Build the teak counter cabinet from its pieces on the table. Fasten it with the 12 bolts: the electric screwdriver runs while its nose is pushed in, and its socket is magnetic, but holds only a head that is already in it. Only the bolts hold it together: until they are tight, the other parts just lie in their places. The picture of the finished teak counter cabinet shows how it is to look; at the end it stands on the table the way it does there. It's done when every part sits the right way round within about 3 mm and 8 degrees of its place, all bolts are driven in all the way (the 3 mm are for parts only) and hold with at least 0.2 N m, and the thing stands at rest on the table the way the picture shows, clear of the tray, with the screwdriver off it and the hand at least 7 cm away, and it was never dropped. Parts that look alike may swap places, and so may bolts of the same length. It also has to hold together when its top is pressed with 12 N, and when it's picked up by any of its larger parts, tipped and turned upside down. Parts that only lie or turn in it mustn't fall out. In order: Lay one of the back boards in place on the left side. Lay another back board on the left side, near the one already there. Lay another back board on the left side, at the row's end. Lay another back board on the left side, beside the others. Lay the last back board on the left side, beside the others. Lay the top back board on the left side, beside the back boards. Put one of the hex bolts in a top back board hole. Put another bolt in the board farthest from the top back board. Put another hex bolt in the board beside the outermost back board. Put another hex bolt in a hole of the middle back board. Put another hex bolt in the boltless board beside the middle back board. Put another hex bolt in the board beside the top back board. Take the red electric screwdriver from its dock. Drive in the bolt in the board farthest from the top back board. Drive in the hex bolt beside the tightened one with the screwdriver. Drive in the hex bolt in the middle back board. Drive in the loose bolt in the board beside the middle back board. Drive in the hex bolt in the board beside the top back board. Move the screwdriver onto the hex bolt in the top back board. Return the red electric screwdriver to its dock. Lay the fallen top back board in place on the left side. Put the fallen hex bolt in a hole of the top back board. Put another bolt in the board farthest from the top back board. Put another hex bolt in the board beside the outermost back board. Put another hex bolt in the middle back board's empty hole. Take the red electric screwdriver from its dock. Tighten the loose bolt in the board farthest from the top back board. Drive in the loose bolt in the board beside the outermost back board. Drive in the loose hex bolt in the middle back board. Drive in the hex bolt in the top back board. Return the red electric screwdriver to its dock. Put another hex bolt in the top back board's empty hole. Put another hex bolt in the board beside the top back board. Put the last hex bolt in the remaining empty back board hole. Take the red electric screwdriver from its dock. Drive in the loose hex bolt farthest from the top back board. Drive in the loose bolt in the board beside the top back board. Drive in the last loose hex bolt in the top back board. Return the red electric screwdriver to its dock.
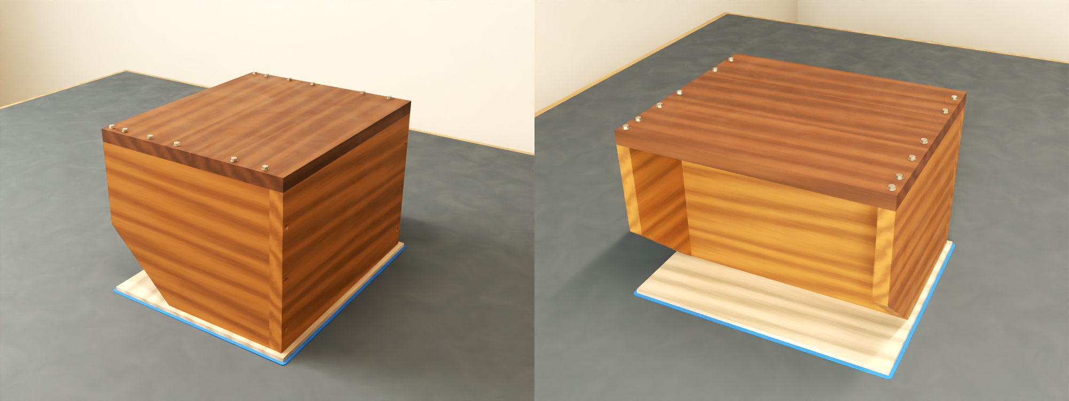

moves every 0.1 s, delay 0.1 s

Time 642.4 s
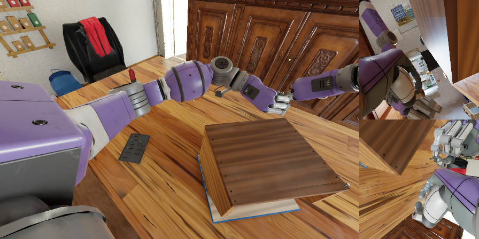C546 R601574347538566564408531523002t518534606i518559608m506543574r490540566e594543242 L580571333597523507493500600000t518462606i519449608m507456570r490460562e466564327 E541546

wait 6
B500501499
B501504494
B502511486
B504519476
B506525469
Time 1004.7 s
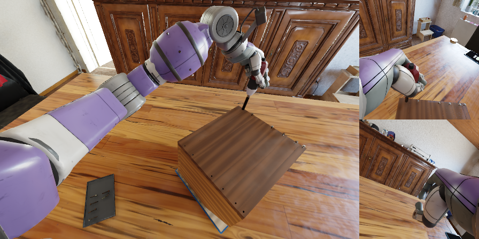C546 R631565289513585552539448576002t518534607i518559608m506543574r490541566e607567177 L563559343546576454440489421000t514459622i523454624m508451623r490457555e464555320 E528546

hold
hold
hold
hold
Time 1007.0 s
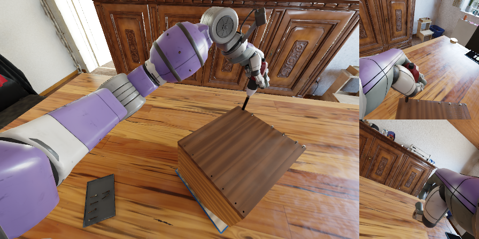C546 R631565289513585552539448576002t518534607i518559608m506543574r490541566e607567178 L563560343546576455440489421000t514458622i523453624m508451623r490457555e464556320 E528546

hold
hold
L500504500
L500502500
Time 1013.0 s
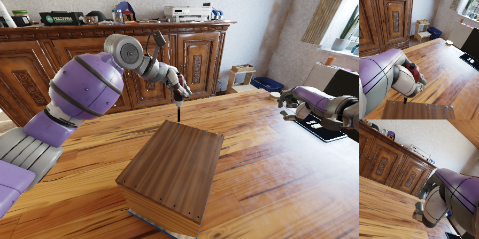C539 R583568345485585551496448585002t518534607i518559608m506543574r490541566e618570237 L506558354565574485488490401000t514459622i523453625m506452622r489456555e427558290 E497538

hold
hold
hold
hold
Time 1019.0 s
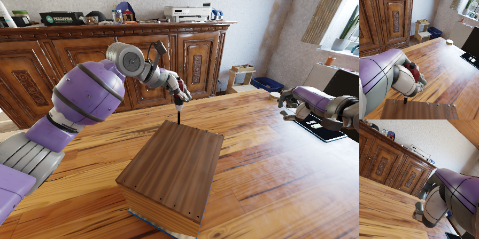C539 R583568345485585551496448585002t518534607i518559608m506543574r490541566e618570237 L506562355565575485488491401000t514459623i523454624m506452622r490456555e427560289 E497538

hold
hold
hold
hold
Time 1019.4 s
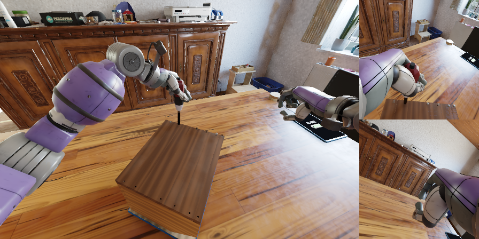C539 R583568345485585551496448585002t518534607i518559608m506543574r490541566e618570237 L506562355565575485488491401000t514459623i523454624m506452622r490456555e427560289 E497538

L501505500
hold
L500506500
hold
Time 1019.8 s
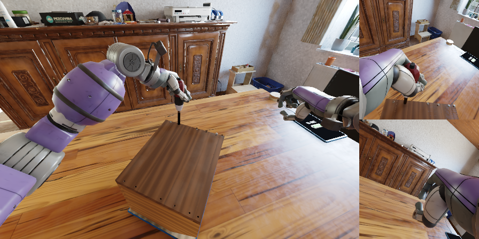C539 R583568345485585551496448585002t518534607i518559608m506543574r490541566e618570237 L507562355565575485488491401000t514459623i523454624m506452622r490456555e427560289 E497538

hold
Li494515492
hold
hold
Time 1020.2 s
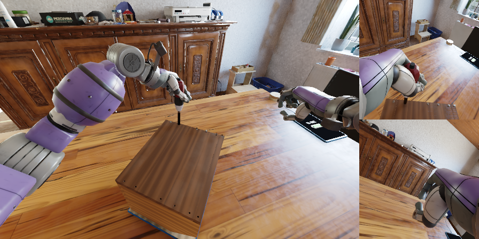C539 R583568345485585551496448585002t518534607i518559608m506543574r490541566e618570237 L506562355565575485488491401000t514459623i524454624m506452622r490456555e427560289 E497538

hold
L501506500
hold
hold
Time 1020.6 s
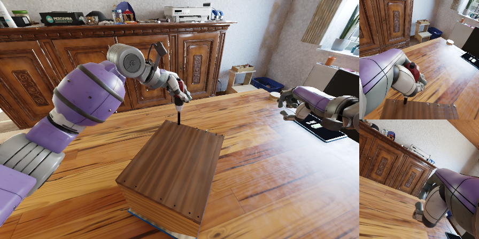C539 R583568345485585551496448585002t518534607i518559608m506543574r490541566e618570237 L507562355565574485488491401000t515459622i524454624m506453622r490456555e427561289 E497538

hold
L500505500
hold
hold
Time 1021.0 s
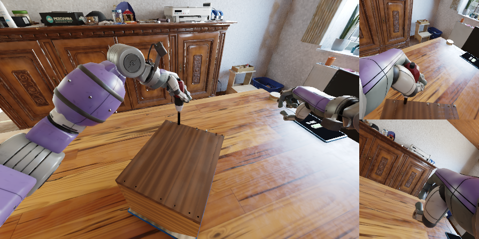C539 R583568345485585551496448585002t518534607i518559608m506543574r490541566e618570237 L506562355565575485488491401000t515459622i524454624m506453622r490456555e427561289 E497538

hold
hold
hold
hold
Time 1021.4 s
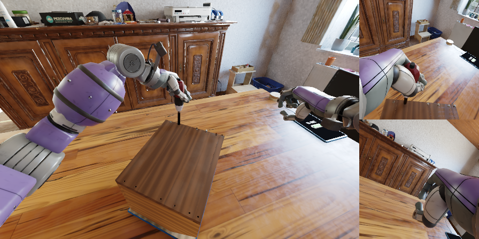C539 R583568345485585551496448585002t518534607i518559608m506543574r490541566e618570237 L506562355565575485488491401000t515459622i524454624m506453622r490456555e427561289 E497538

hold
L500503499
L500500499
L501495499e499495501
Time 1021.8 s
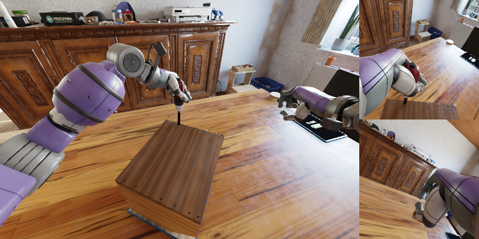C539 R583568345485585551496448585002t518534607i518559608m506543574r490541566e618570237 L506562355565575485488491401000t515459622i524454624m506452622r490456555e427560289 E497538

L504492498
L509489496
L515489492
L520494491
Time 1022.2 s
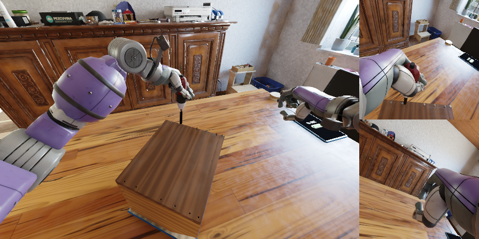C539 R583568345485585551496448585002t518534607i518559608m506543574r490541566e618570237 L509559353565574485488490401000t515459622i524454624m506453622r489456555e427559290 E497538

L522497491
L521498491
L519498491
L518499492
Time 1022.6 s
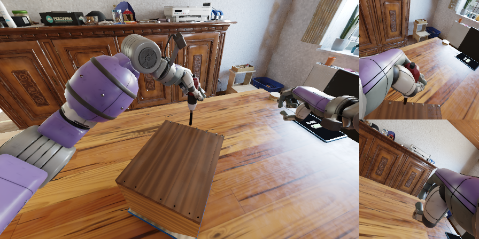C539 R583568345485585551496448585002t518534607i518559608m506543574r490541566e618570236 L518558349565574484488490401000t515459622i524454624m506453622r489456555e432558291 E497538

L514501494
L507502497500500500500
hold
hold
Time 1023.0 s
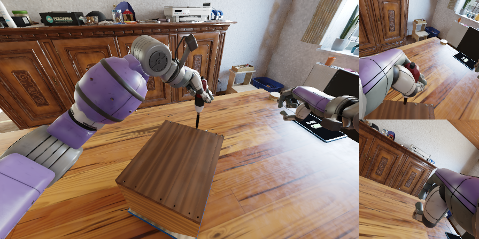C539 R583568345485585551496448585002t518534607i518559608m506543574r490541566e618570237 L523558347565574484488490401000t515459622i524454624m506453622r489456555e435559292 E497538

hold
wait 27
L500501500
L500502501
hold
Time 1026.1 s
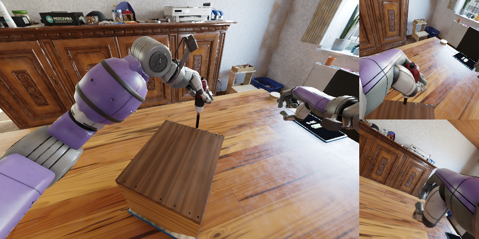C539 R583568345485585551496448585002t518534607i518559608m506543574r490541566e618570237 L523559347566574484488490401000t515459622i524454624m506453622r489456555e435559292 E497538

hold
L500499500
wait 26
L500500500
L500501501
L500503501
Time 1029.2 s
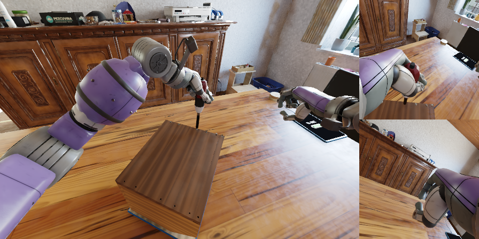C539 R583568345485585551496448585002t518534607i518559608m506543574r490541566e618570237 L523559348566574484488490401000t515459622i524454624m506453622r489456555e435559292 E497538

L500504500
L500505500
L500507501m498516487
L500507501
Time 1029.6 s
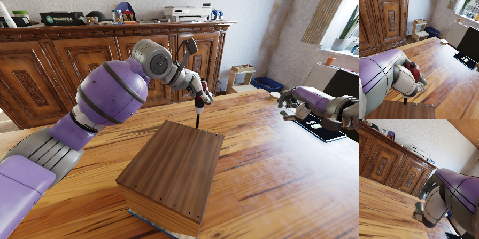C539 R583568345485585551496448585002t518534607i518559608m506543574r490541566e618570237 L523560348566574485488490401000t515459622i524454624m506453622r490456555e436560292 E497538

L500507500
hold
hold
L500505500
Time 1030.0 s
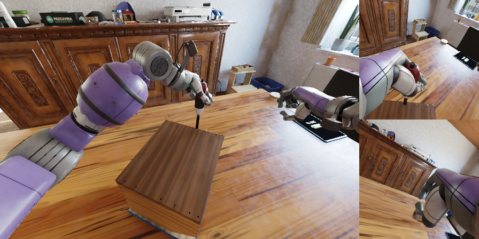C539 R583568345485585551496448585002t518534607i518559608m506543574r490541566e618570237 L523561348565574485488490401000t515459622i524454624m506453622r490456555e436560292 E497538

hold
Lt503474488
hold
hold
